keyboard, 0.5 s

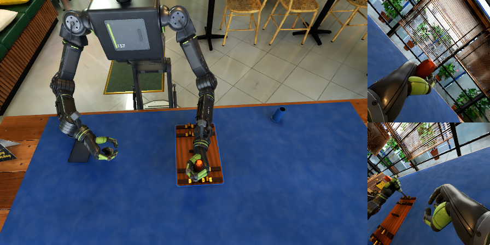R -288 697 312, 90 42 11, 12 0 -99, 2, tips 18 34 106, 18 59 108, 6 44 74, -10 40 66, -21 39 60. L -11 643 175, -74 -5 -67, -67 12 74, 0, tips 35 -64 102, 20 -38 68, 6 -36 68, -9 -32 64, -22 -30 62. Base. Camera 824, -2 85 53, 100 2 0

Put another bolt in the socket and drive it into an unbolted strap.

R> x1 L> s1
